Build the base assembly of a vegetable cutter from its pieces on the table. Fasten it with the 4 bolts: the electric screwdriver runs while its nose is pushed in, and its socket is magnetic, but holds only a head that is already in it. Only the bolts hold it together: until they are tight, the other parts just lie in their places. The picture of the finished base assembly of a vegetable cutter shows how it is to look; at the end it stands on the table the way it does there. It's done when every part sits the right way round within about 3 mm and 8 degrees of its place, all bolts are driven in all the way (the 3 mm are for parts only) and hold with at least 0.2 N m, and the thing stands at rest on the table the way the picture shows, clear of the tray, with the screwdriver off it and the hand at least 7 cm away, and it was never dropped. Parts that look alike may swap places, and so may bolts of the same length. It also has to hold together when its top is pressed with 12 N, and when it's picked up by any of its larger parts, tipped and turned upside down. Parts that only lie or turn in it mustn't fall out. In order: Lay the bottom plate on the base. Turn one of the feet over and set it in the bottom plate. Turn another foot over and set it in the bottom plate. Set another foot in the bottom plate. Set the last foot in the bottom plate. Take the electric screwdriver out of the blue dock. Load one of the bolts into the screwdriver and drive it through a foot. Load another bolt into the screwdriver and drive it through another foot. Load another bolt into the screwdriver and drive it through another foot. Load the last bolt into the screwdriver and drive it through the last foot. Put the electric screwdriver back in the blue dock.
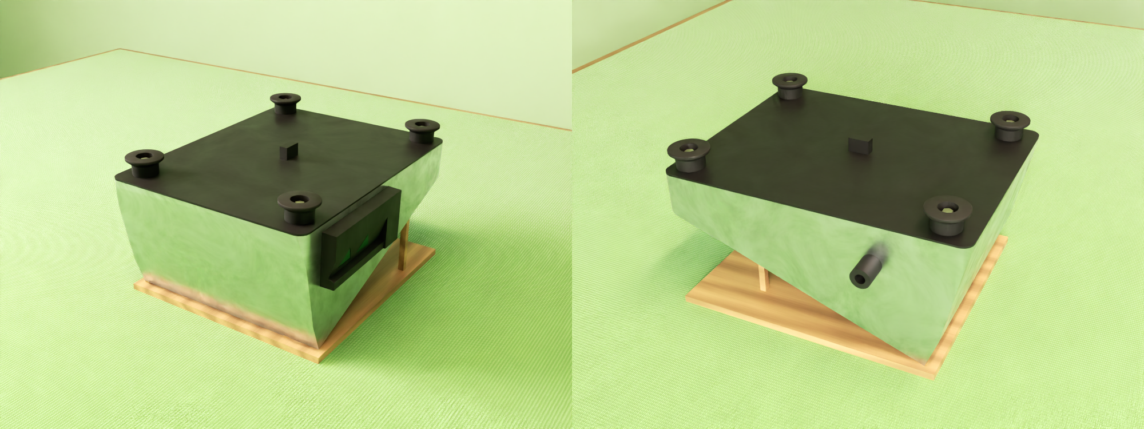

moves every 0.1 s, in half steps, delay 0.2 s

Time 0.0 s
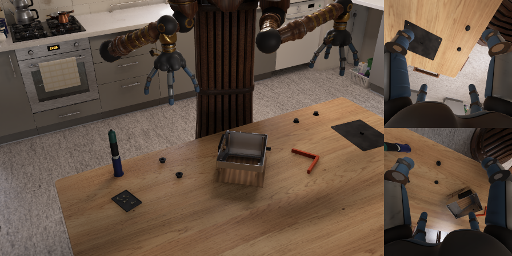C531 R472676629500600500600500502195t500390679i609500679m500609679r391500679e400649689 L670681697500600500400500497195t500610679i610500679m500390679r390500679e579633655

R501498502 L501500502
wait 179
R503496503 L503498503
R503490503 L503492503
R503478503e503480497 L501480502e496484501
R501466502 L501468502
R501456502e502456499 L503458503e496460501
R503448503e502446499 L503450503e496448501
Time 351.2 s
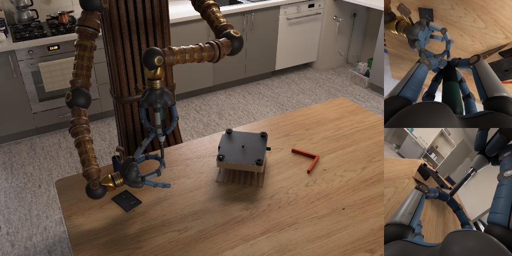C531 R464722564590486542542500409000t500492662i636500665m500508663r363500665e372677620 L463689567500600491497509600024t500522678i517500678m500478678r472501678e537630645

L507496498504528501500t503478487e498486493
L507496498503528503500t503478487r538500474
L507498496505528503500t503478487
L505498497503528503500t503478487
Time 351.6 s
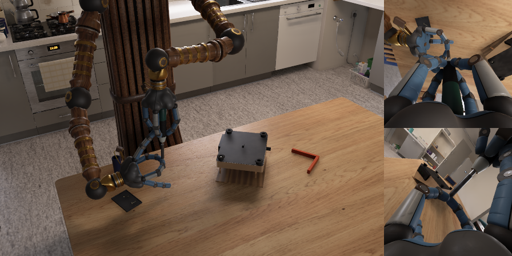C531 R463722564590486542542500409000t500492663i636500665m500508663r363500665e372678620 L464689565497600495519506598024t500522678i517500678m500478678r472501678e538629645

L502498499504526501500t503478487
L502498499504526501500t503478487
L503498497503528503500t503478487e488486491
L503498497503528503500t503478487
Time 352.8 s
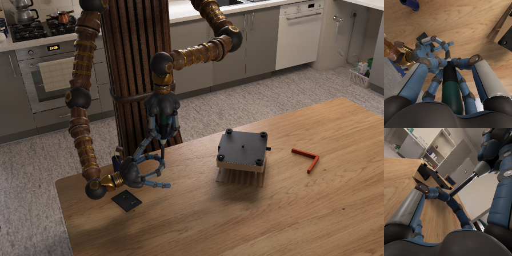C531 R463722564590486542542500409000t500492662i636500665m500508663r363500665e372677620 L465690563492600503556502583024t500522678i517500678m500478678r472501678e535625643

Rm501497498 L497494512494466498500t503478486
L497494512494466498500t503478486
L495496511494466498500t503478487
L495496511494466498500t503478487e498504499
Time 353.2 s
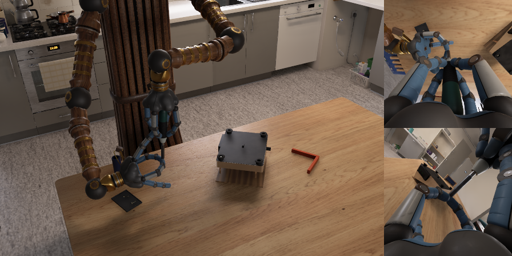C531 R463722564590486542542500409000t500492663i636500665m500508663r363500665e372677620 L464689565495600497533504594024t500522678i517500678m500478678r472501678e538627644

L497496512496468499500t503478486
L497496510496468499500t503478486
L494496509494466498500t503478486
Rt500501499 L492498508495466497500t503478486
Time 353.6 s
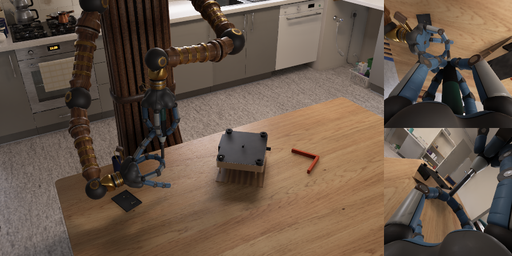C531 R463722564590486542542500409000t500492663i636500665m501508663r363500665e372678620 L463689566498600492504508600024t500522678i517500678m500478678r472501678e538629645

L494498509495470497500t503478486
L496496507496484499500t503478486
Lt503478487
Lt503478487
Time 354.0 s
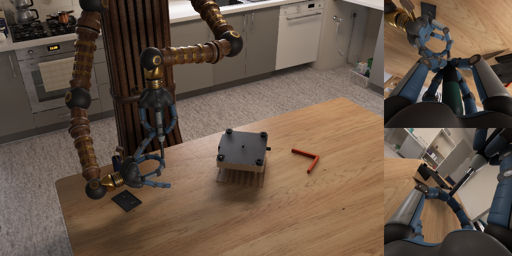C531 R463722564590486542542500409000t500491663i636500665m501508663r363500665e372678620 L462690567503599489481511598024t500522678i517500678m500478678r472501678e536632646

Lt503478486
Lt503478486
Lt503478486
L499490502t503478486
L498482501t503478487
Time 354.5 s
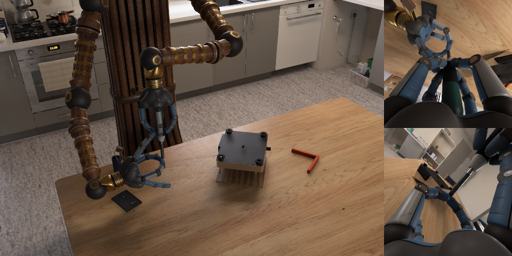C531 R463722564590486542542500409000t500491663i636500665m501508663r363500665e372678620 L462690567503599489481512597024t500522678i517500678m500478678r472501678e536632646

Rm499498498 L498478501t503478487
L499476502t503478486e498484493
L501478504500498500500t503478486
L503480505498496499500t503478487
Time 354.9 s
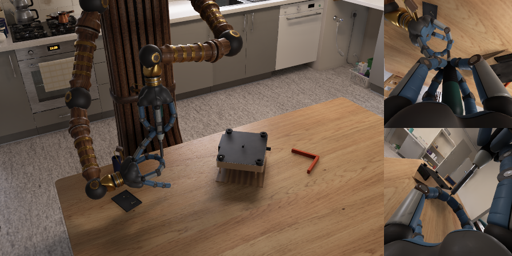C531 R463722564590486542542500409000t500491663i636500665m501508663r363500665e372678620 L461687567503599489481511598024t500522678i517500678m500478678r472501678e536631645

L502486507496494499500t503478487
Rm500499500 L504492509496492499500t503478487
L506494510496492499500t503478487
L506494510497490497500t503478487
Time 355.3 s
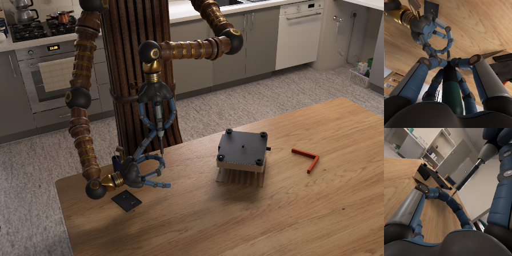C531 R463722564590486542542500409000t500492662i636500665m500507661r363500665e372678620 L462684567504599488478513597024t500522678i517500678m500478678r472501678e537629645

L506494510497490497500t503478487
L503494511496490499500t503478487i475499485
L506494510496490499500t503478487
L506496510499492498500t503478487
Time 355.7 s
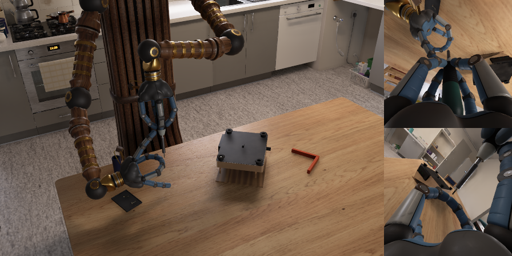C531 R463722564590486542542500409000t500492662i636500665m500507662r363500665e372678620 L463683569506599485471516594024t500522678i517500678m500478678r472501678e538630645

Lt503478487
L500496506500498500500t503478487
Lt503478487
Lt503478487
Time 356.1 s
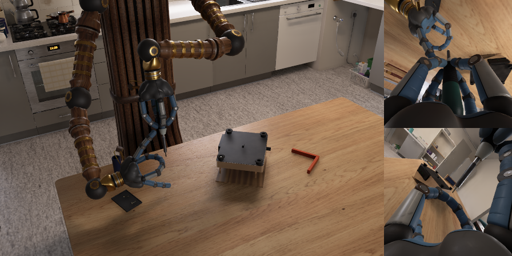C531 R463722564590486542542500409000t500492662i636500665m500507662r363500665e372678620 L463683570508598484466517593024t500522678i517501678m500478678r472501678e538630646

Lt503478487
Lt503478487
Lt503478487
Lt503478487
Lt503478487
Lt503478487
Lt503478487
Lt503478487
Lt503478487
Lt503478487
Lt503478487
Lt503478487
Lt503478487
Lt503478487
Lt503478487
Lt503478487
Lt503478487m497539471
Lt503478487
Lt503478486r538500473
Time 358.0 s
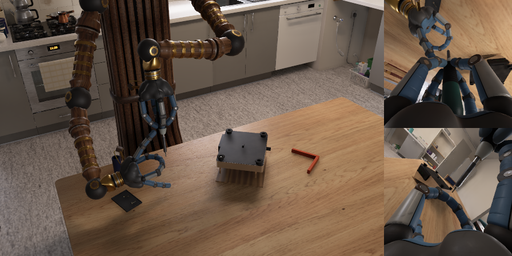C531 R463722564590486542542500409000t500492662i636500665m500507662r363500665e372678620 L463683570508598484466517592024t500522678i517501678m500478678r472501678e538631646

Lt503478486
Lt503478487
Lt503478487
Lt503478487
Lt503478487
Lt503478487
Lt503478487
Lt503478487
Lt503478487
Lt503478487i475498485
Lt503478487
Lt503478487
Lt503478487
Lt503478487
Lt503478487
Lt503478487
Lt503478487
Lt503478487m496539471
Lt503478487
Lt503478487
Lt503478487
Lt503478487
Lt503478487
Lt503478487
Lt503478487
Lt503478487
Lt503478487
Lt503478486
R497496503i501500500 L503496505t503478486
R486496496t500498500i503500498m500502500r498500499 L510496515t503478486e512498503
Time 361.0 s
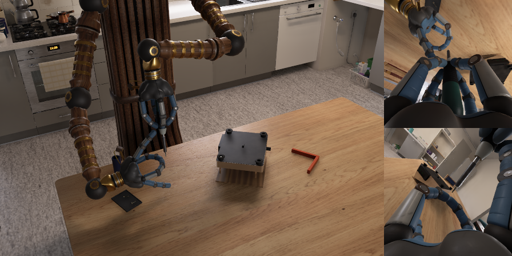C531 R463722564590486542542500409000t500492662i636500665m500507662r363500665e372678620 L463683570508598484466517592024t500522678i517501679m500479678r472501678e538631646

R472496488t500494501i507500495m500507501r494500495 L519496528t503478486
R460496487496500501500t500491501i508500493m500510501r492500493 L532496536500498500500t503478486m496538471
R456496488489498501500m500509501r493500494 L543496541t503478486
R461498491481498501500 L559496541502496501500t503478486e559492528
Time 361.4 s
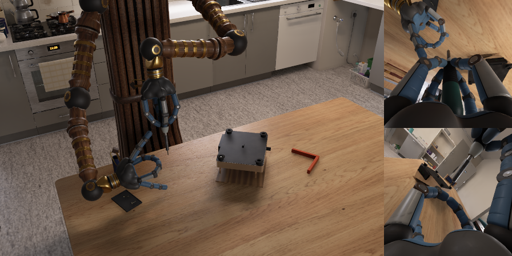C531 R460722562590486542542500409000t500490662i639500663m500509662r361500663e372677619 L465683573508598484466518592024t500522678i517501679m500479678r472501678e541631647

R476500496473498501500 L573498543504492501500t503478486e570474531
R485504502468498504500 L584500541506492502500t503478486
R489504503464498505500t500499500 L588502542506492502500t503478486e564506546
R488504505464498505500 L590500543506492502500t503478486e570486546
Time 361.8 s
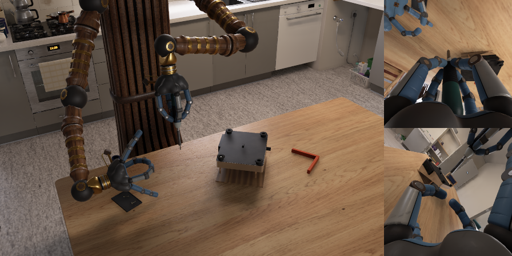C531 R452723559589493544543485411014t500483663i645500658m500517663r354500657e370673616 L480683582508599485462517591024t500522678i517501679m500479678r472501678e554631654

R488502505464498503500 L590494541506492502500t503478486e572468546
R488502505464498503500 L593498540506490502500t503478486e564480553
R491504504464498505500 L594502542506490502500t503478486
R491504504464496505500e473496507 L592502542506492502500t503478486e552504562
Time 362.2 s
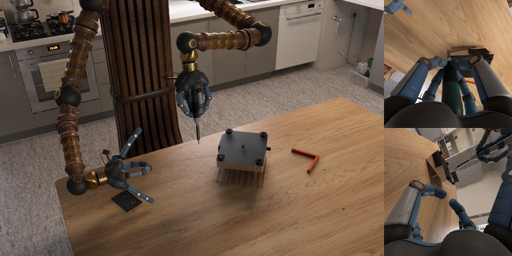C531 R449725560589506545545465418015t500482663i645500657m500517663r354500657e362674619 L497684590507599488457513589024t500522678i517501679m500479678r472501678e570628666

R489502503464496505500 L593498540506492502500t503478486
R487504503464496503500 L591494539506492500500t503478486e544498560
R488504505464494503500 L587496540506490500500t503478486
R488504505465490505500 L587498540504490501500t503478486e537498562
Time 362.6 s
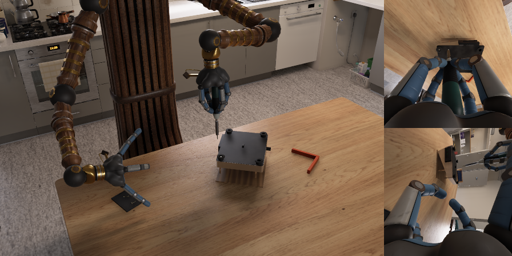C531 R447727560587523543548442434016t500482663i645500657m500517663r354500657e355675623 L520685600506600493450509586024t500522678i517501679m500479677r472501678e583629681

R487504503467488506500 L588500540504492501500t503478486
R487502503468486504500 L588500540504492501500t503478486e540474558
R489504503467486506500 L587500540506492502500t503478486e543454555
R491504504465486505500 L589496539506492502500t503478487i475498484
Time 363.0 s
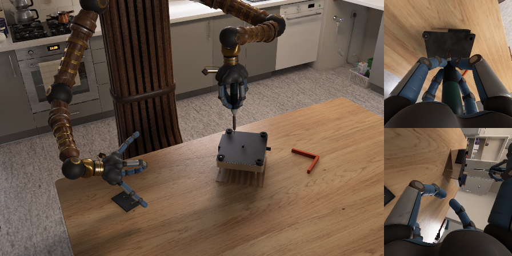C531 R444729560584535542553430452016t500482663i645500657m500517663r354500657e351674625 L537685608505600496445506583024t500522678i517501679m500479677r472501678e591629696

R491504504465484505500e485488494 L591496539504490501500t503478487e526486557
R489504503467484506500 L590500537504490501500t503478486
R489502503468484504500 L584504535504492501500t503478486m495538471
R488504505468484504500 L568510531504494501500t503478486e510496538
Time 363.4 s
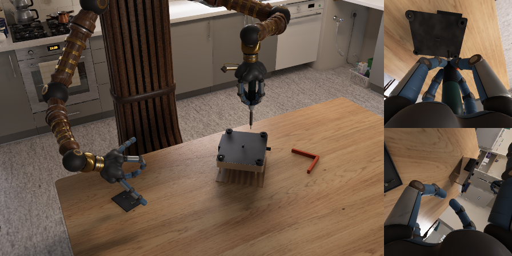C531 R441731560577550540560422482016t500482663i645500657m500517663r354500657e346673626 L559685617504600500439503579024t500522678i517501678m500479677r472501678e600623710

R488506505467484506500 L551512524502496499500t503478487
R489506503469482506500 L527516514t503478487
R489506503471480507500 L507520506t503478487
R489506501471480507500 L498512501t503478486
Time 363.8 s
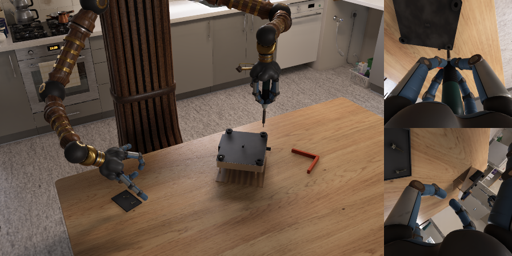C531 R439733560570562535563423509016t500482663i645500657m500517663r354500657e342673628 L573688623503600502436500577024t500522678i517501678m500479677r472501678e602623721

R489506501473478507500 L498502501t504478486
R489504503475476508500e490480483 Lt504478487
R488504505475474508500 Lt503478487
R488504505475474510500 Lt504478487
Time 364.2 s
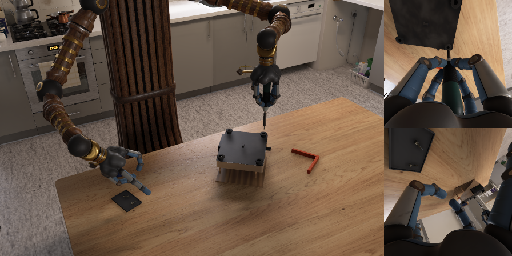C531 R436735560563571532563430533016t500482663i645500657m500517663r354500657e340671628 L573691623503600502436500577024t500522678i517501678m500479677r472501678e602625722

R490506506475476510500 Lt504478486
R489506503475476508500 Lt504478486
R490506506477474508500 Lt504478487
R490506506477474510500 Lt504478487
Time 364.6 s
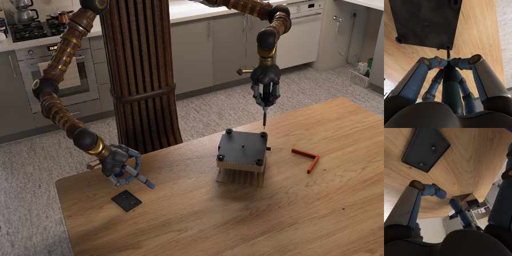C531 R433737561551582527558445560016t500482663i645500657m500517663r354500657e337668626 L573691623504600502436501577024t500522678i517501678m500479677r472501678e602625722

R488506505477474510500 Lt504478487
R489504503477472508500 Lt504478487
R491506504479472509500e495478480 Lt504478487
R489506503482472512500 Lt504478487
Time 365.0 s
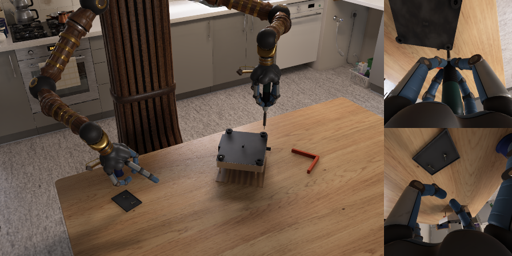C531 R431739561540589521546461579016t500482663i645500657m500517663r354500657e335665625 L573691623504600502436501577024t500522678i517501678m500479677r472501678e602625722

R489506503484470512500 Lt504478487
R491506504486470513500 Lt504478487m496538472
R491506502486470515500 Lt504478487
R491508502486470515500 Lt504478487
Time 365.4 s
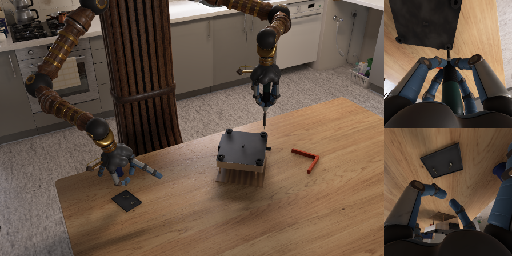C531 R428741561528595516529476593016t500482663i645500657m500517663r354500657e333661621 L573691623504600502436501577024t500522678i517501678m500479677r472501678e602625722

R491506504486468513500 Lt504478487
R489506503486468513500 Lt504478487
R487504503486470515500 Lt504478487
R488504505486472513500 Lt504478487
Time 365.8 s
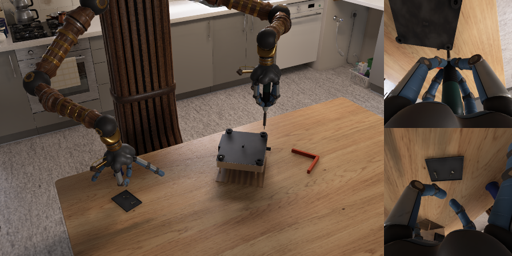C531 R426743561514598511507488599016t500482663i645500657m500517663r354500657e333656617 L573691623504600502436501577024t500522678i517501678m500479677r472501678e602625722

R490508506488472513500 Lt504478487
R493522504491476510500 Lt504478487
R495534503492484506500 Lt504478487
R495536503495492503500 Lt504478487
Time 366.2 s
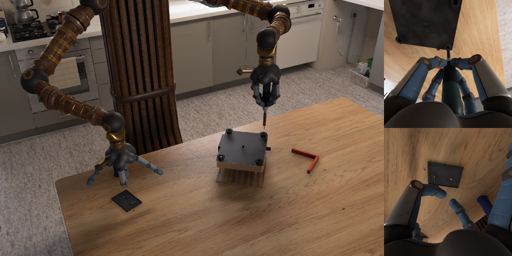C531 R423745561503600503486497599016t500482663i645500657m500517663r354500657e334652613 L573691623504600502436501577024t500522678i517501678m500479677r472501678e602625722

R497526503 Lt504478487
R499514504 Lt504478487
Lt504478487
Lt504478487
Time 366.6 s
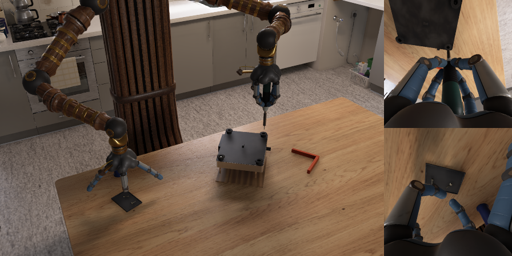C531 R422752561501600501480500598016t500482663i645500657m500517663r354500657e335653613 L573691623504600502436501577024t500522678i517501678m500479677r472501678e602625722

Lt504478487
Lt504478487
Lt504478487
Lt504478487
Lt504478487
Lt504478487
Lt504478487
Lt504478487
Lt504478487
Lt504478487
Lt504478487
Lt504478487
Lt504478487
Lt504478487m495538472
Lt504478487
Lt504478487
Lt504478487
Lt504478487
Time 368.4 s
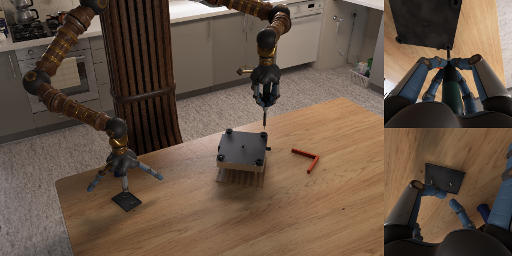C531 R422753562501600500480500598016t500482663i645500657m500517663r354500657e335653613 L573691623504600502436501577024t500522678i517501678m500479677r472501678e602625722

Lt504478487r538499473
Lt504478487
Lt504478487i475499484
Lt504478487
L498500501t504478487
L495504503t504478487
L495506503t504478487
L498506501t504478487
L499506502t504478487
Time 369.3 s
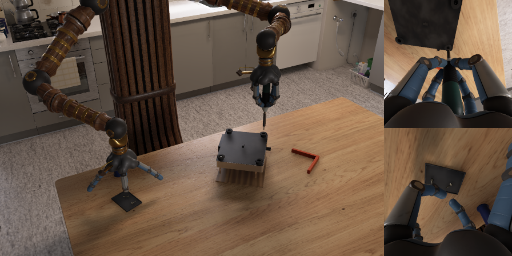C531 R422753562501600500480500598016t500482663i645500657m500517663r354500657e335653613 L573692623504600502436501577024t500522678i517501678m500479677r472501678e602625722

L499506504t504478487
L499506504t504478487
L498506501t504478487
L499506502t504478487
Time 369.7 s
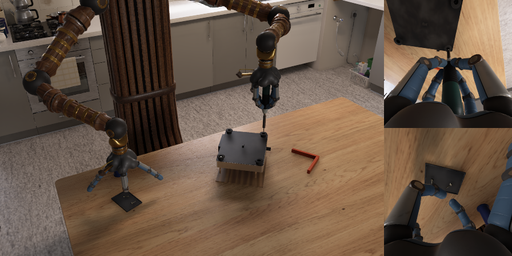C531 R422753562501600500480500598016t500482663i645500657m500517663r354500657e335653613 L573695623504600502436501577024t500522678i517501678m500479677r472501678e601626722

L499504502t504478487
L499504502t504478487
L499504502t504478487
L499504502t504478487
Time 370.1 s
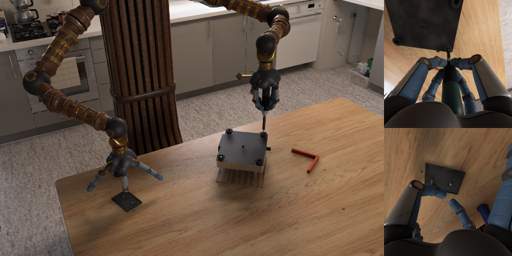C531 R422753562501600500480500598016t500482663i645500657m500517663r354500657e335653613 L573697623504600502436501577024t500522678i517501678m500479677r472501678e601628722

L499504502t504478487
L497506503t504478487
L497506503t504478487
L499496502t504478487
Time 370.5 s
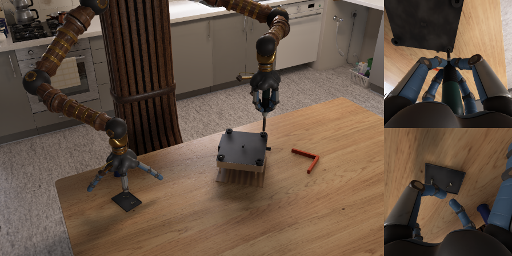C531 R422753562501600500480500598016t500482663i645500657m500517663r354500657e335653613 L573698623504600502436501577024t500522678i517501678m500479677r472501678e601629722

Lt504478487
Lt504478487
Lt504478487
Lt504478487
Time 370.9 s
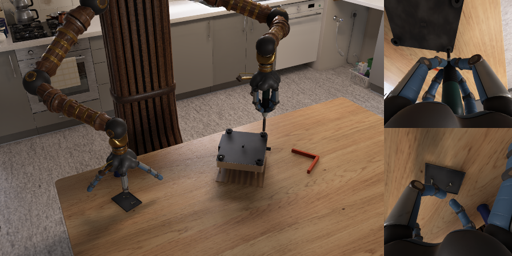C531 R422753562501600500480500598016t500482663i645500657m500517663r354500657e335654613 L573699623504600502436501577024t500522678i517501678m500479677r472501678e600629722

Lt504478487
Lt504478487
L497498503t504478487
L497502503t504478487
L499506504t504478487
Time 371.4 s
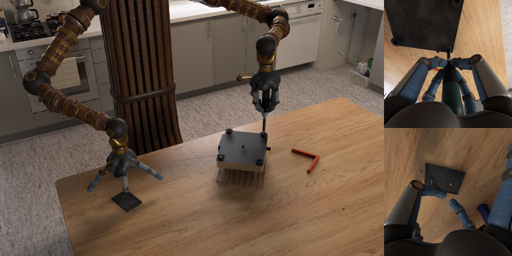C531 R422753562501600500480500598016t500482663i645500657m500517663r354500657e335653613 L573699623504600502436501577024t500522678i517501678m500479677r472501678e600629722

L499496502t504478487
Lt504478487
Lt504478487
Lt504478487
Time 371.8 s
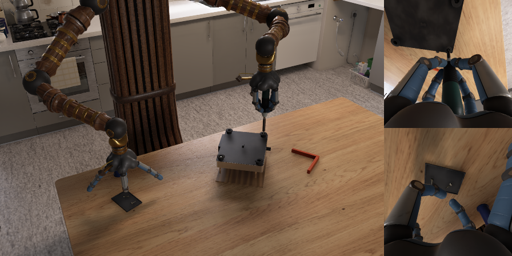C531 R422753562501600500480500598016t500482663i645500657m500517663r354500657e335653613 L573698623504600502436501577024t500522678i517501678m500479677r472501678e600629722

Lt504478487
Lt504478487
Lt504478487
L499500502t504478487
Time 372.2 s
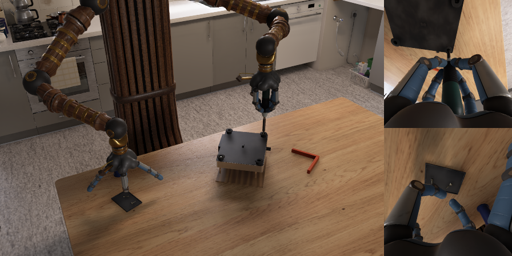C531 R422753561501600500480500598016t500482663i645500657m500517663r354500657e335653613 L573699623504600502436501577024t500522678i517501678m500479677r472501678e600629722

L499504502t504478487
L499506504t504478487
L499506504t504478487
L499506502t504478487
L499504502t504478487
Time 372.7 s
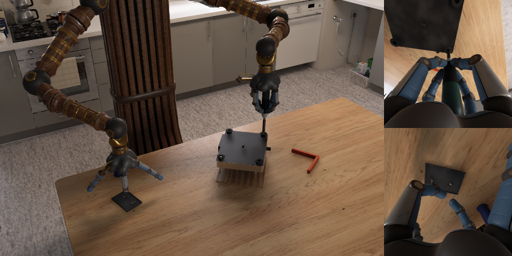C531 R422753561501600500480500598016t500482663i645500657m500517663r354500657e335653613 L573700623504600502436501577024t500522678i517501678m500479677r472501678e600630722

L499496502t504478487
L499496502t504478487
Lt504478487
Lt504478487r538500473
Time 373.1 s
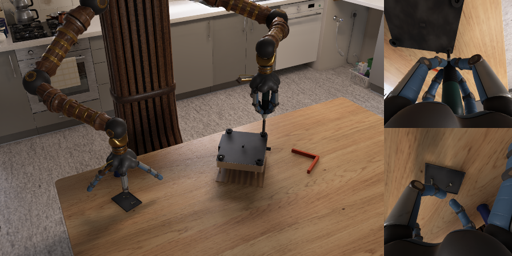C531 R422753562501600500480500598016t500482663i645500657m500517663r354500657e335653613 L573701623504600502436501577024t500522678i517501678m500479677r472501678e600630722

Lt504478487
Lt504478487
Lt504478487m495537473
L499498502t504478487
L499502502t504478487
L497504503t504478487
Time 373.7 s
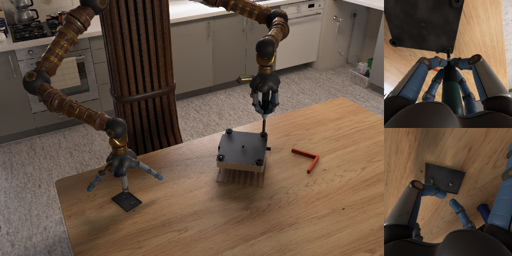C531 R422753562501600500480500598016t500482663i645500657m500517663r354500657e335653613 L573701623504600502436501577024t500522678i517501678m500479677r472501678e600630722

L497504503t504478487
L499504502t504478487
L499496502t504478487
Lt504478487
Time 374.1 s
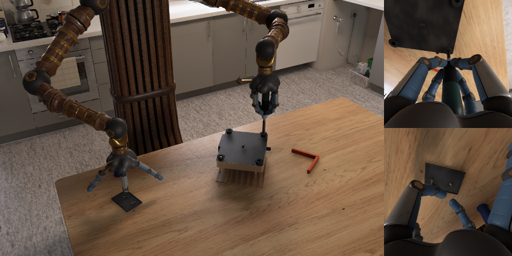C531 R422753562501600500480500598016t500482663i645500657m500517663r354500657e335653613 L573702623504600502436501577024t500522678i517501678m500479677r472501678e600631723

Lt504478487
Lt504478487
Lt504478487
Lt504478487
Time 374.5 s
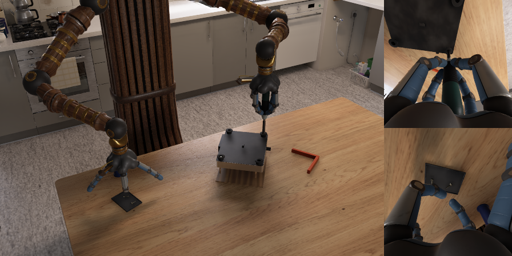C531 R423753561501600501480500598016t500482663i645500657m500517663r354500657e335654613 L573702623504600502436501577024t500522678i517501678m500479677r472501678e600631722

Lt504478487
Lt504478487
Lt504478487
Lt504478487
Lt504478487
Lt504478487
Lt504478487
Lt504478487
Lt504478487
Lt504478487
Lt504478487
Lt504478487
Lt504478487
Lt504478487
Lt504478487
Lt504478487
Lt504478487
Lt504478487
Lt504478487
Lt504478487r538499473
Lt504478487
Lt504478487
Lt504478487
Lt504478487
Lt504478487
Lt504478487
Lt504478487
Lt504478487
Lt504478487
Lt504478487
Lt504478487
Lt504478487
Lt504478487
Lt504478487
Lt504478487
Lt504478487
L499500502t504478487
L499506504t504478487
L497508503t504478487
Lt504478487
L499506502t504478487
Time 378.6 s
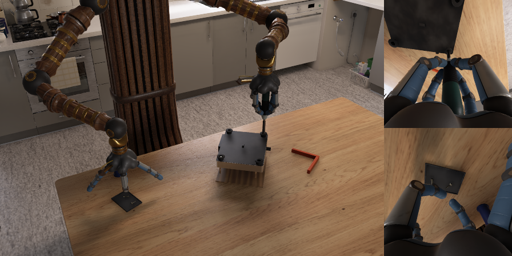C531 R422753562501600500480500598016t500482663i645500657m500517663r354500657e335653613 L573702623504600502436501577024t500522678i517501678m500479677r472501678e600631723

Lt504478487
L499506504t504478487
Lt504478487
L499506504t504478487
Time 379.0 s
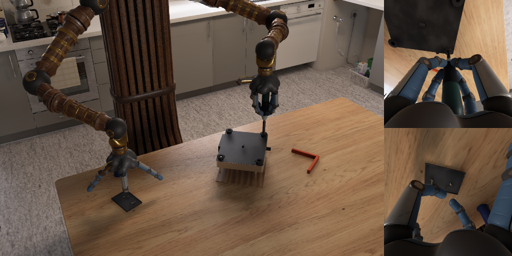C531 R422753562501600500480500598016t500482663i645500657m500517663r354500657e335654613 L573703623504600502436501577024t500522678i517501678m500479677r472501678e599632723

L499508504t504478487
Lt504478487
Lt504478487r538500473
Lt504478487
